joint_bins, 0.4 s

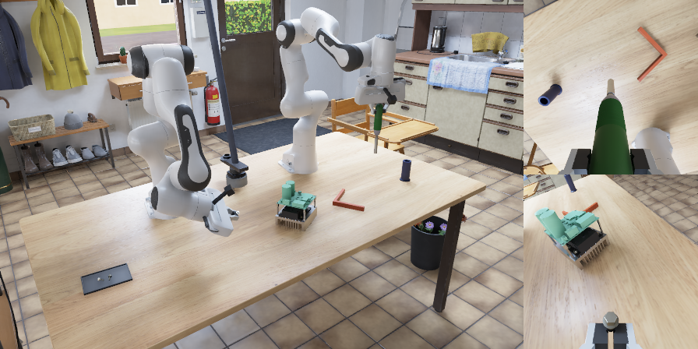R joints 11 10 -21 147 80 69 40, 474 -286 145, 15 88 -45, 93 -29 -24, 4. L joints 1 -26 -5 137 -3 69 -25, 470 402 382, 0 1 -100, -37 -93 0, 30. Camera 1548 -870 845, -76 50 -41, 56 83 -3

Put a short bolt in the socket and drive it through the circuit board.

138 152 154 112 179 147 79 14 144 134 155 118 139 132 162 1
